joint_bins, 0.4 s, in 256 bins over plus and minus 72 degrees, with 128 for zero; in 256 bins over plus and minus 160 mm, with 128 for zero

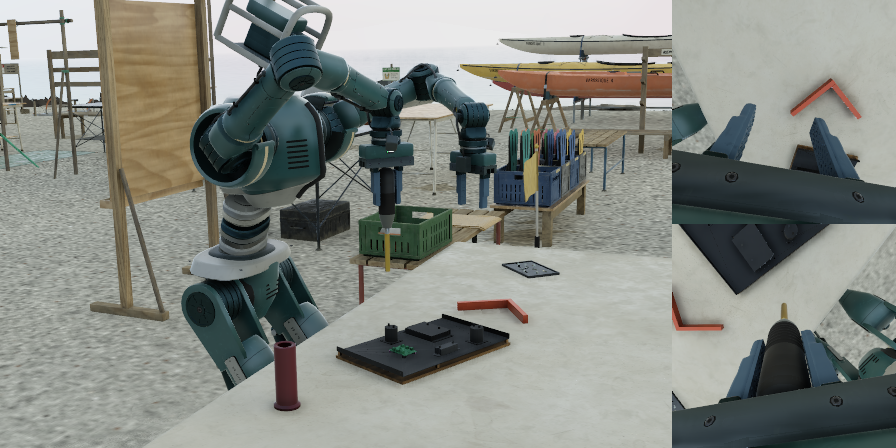R joints 128 23 -113 118 -61 70 127, 343 -52 1055, 0 0 -100, -71 -70 0, 36. L joints 121 47 -124 106 -72 76 116, 446 235 1005, -1 1 -100, 91 -41 -1, 58. Torso joints 406. Base. Camera 1064 -1736 1379, -44 88 -20, 90 44 -3

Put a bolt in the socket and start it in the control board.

128 128 128 128 128 128 128 1 128 128 128 128 128 128 128 134 128 128 180 128
